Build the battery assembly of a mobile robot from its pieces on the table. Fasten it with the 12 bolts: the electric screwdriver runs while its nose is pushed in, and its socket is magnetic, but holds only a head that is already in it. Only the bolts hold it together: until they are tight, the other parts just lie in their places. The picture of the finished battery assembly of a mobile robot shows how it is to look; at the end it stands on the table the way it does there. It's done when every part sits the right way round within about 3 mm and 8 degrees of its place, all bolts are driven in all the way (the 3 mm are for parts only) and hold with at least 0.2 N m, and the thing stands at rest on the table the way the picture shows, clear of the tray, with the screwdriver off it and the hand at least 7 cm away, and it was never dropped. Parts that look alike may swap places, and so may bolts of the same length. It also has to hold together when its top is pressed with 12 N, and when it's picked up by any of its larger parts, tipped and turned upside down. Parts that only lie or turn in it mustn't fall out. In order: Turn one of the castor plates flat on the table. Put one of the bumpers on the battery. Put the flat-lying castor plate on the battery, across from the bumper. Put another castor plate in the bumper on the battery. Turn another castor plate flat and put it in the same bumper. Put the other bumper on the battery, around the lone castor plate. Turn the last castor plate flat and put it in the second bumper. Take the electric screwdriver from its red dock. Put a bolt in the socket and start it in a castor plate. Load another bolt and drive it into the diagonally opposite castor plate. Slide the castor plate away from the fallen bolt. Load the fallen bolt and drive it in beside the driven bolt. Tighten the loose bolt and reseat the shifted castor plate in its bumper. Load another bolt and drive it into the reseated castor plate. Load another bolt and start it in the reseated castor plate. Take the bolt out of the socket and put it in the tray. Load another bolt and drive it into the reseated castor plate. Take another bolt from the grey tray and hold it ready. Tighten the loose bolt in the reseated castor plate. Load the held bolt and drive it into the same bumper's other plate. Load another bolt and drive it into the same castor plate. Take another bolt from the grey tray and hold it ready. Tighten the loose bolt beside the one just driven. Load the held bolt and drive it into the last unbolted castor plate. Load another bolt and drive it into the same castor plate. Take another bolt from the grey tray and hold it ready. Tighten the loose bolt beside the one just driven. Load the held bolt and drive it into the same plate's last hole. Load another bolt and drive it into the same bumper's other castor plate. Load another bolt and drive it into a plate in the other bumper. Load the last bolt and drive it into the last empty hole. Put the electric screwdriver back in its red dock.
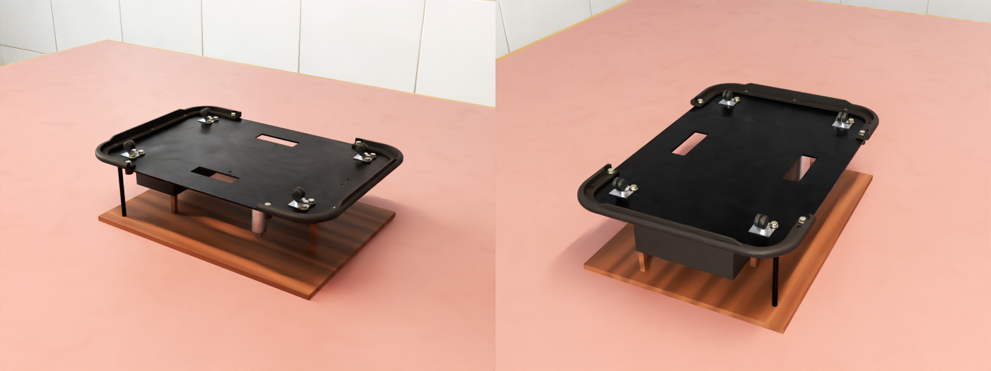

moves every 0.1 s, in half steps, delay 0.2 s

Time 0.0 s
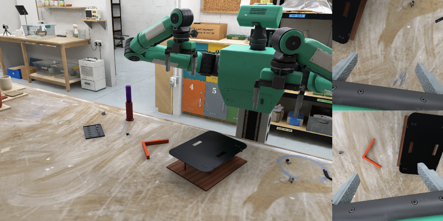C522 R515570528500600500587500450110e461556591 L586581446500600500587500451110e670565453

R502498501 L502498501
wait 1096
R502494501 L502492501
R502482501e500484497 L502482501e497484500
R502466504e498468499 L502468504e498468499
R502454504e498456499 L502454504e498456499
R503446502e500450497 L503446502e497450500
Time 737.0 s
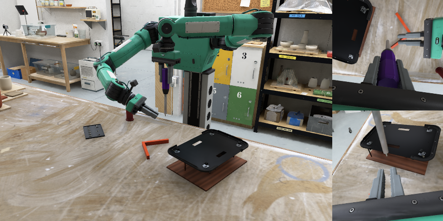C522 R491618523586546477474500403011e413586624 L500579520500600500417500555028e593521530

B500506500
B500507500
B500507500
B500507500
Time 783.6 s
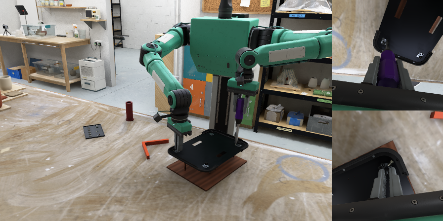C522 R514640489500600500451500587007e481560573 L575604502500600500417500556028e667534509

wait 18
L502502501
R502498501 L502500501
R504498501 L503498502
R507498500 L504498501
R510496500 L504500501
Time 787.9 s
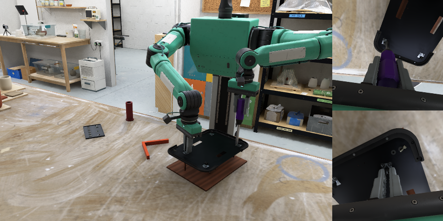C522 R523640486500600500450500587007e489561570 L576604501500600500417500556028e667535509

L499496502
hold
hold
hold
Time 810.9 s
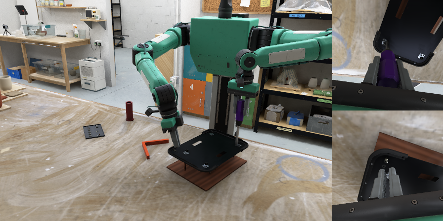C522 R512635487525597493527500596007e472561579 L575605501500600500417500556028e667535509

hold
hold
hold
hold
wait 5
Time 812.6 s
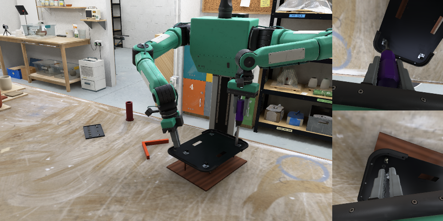C522 R512635487525597493527500596007e472561579 L575605501500600500417500556028e667535509

L499484504
L499486502e496490499
L499486502
L498486503
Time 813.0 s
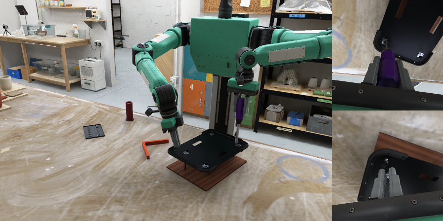C522 R512635487525597493527500596007e471561579 L575603502500600500417500556028e667534509

L500488503
L502486501
L500486503
L500486503
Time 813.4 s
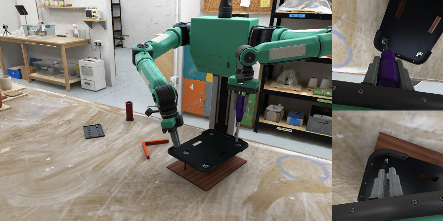C522 R512635487525597493527500596007e472561579 L575601502500600500417500556028e667533509

L499486504
L499484504
L498484503
L498484503
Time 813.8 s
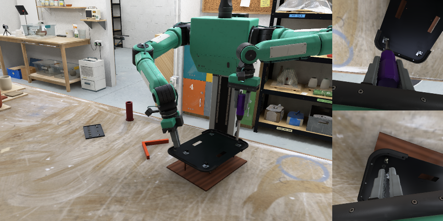C522 R512635487525597493527500596007e472561579 L575599501500600500417500556028e667532509

L498486503
L499490504
L499492504
hold
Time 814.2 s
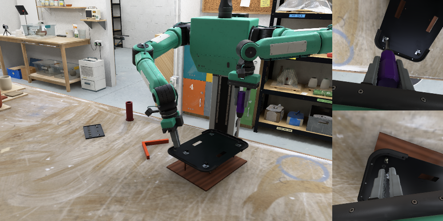C522 R512635487525597493527500596007e472561579 L575597502500600500417500556028e667531509

hold
hold
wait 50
R500502503
R499506502500502500500
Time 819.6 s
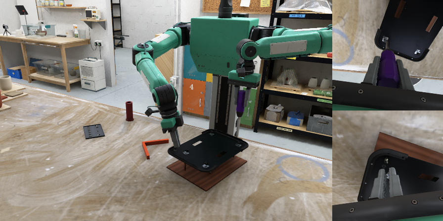C522 R512635487525597493527500596007e472561579 L575596502500600500417500556028e667531509

R500510503
R499514504
R499518504
R499516504500502500500
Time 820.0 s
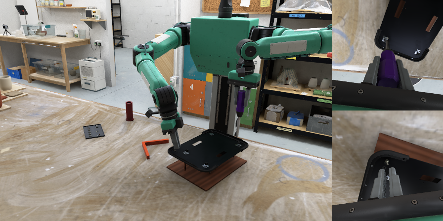C522 R513637487525597492528500596007e472562578 L575596502500600500417500556028e667531509

R499512504
R499508504
R499504504
hold
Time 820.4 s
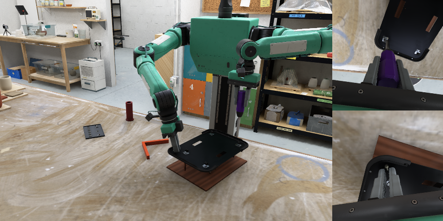C522 R512641487525597493529500596007e473564578 L575596502500600500417500556028e667531509

hold
R499500504500500500497
hold
hold
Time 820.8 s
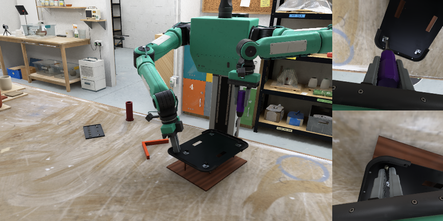C522 R512641487525597492529500596007e473565578 L575596502500600500417500556028e667531509

hold
hold
hold
hold
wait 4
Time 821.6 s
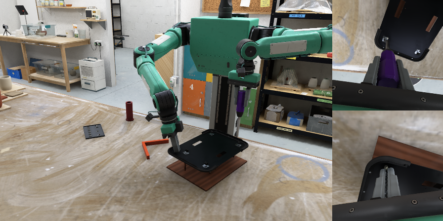C522 R512641487525597492529500596002e473565578 L575596502500600500417500556028e667531509

hold
hold
hold
hold
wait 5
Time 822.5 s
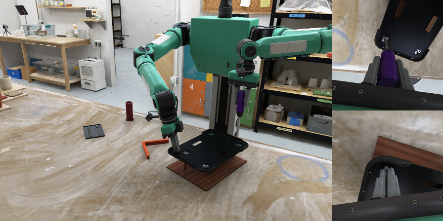C522 R512641487525597492529500596002e473565578 L575596502500600500417500556028e667531509

hold
hold
hold
hold
hold
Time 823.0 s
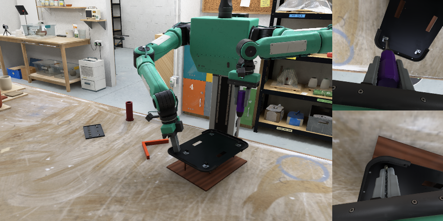C522 R512641487525597492529500596002e473565578 L575596502500600500417500556028e667531509

hold
hold
hold
hold
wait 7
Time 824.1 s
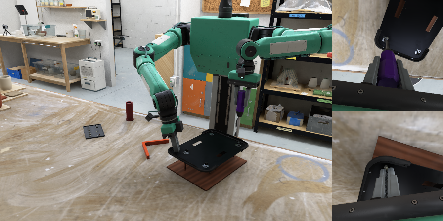C522 R512641487525597492529500596002e473565578 L575596502500600500417500556028e667531509

hold
hold
hold
hold
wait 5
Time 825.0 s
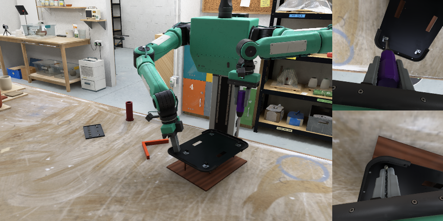C522 R512641487525597492529500596002e473565578 L575596502500600500417500556028e667531509

hold
hold
hold
hold
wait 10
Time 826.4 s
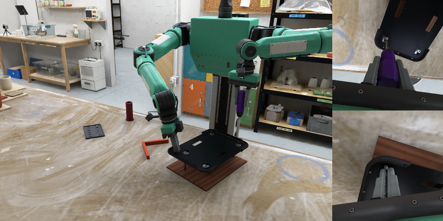C522 R512641487525597492529500596002e473565578 L575596502500600500417500556028e667531509

hold
hold
hold
hold
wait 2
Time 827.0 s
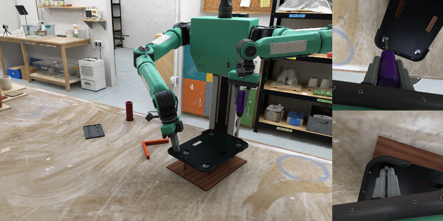C522 R512641487525597492529500596002e473565578 L575596502500600500417500556028e667531509

hold
hold
hold
hold
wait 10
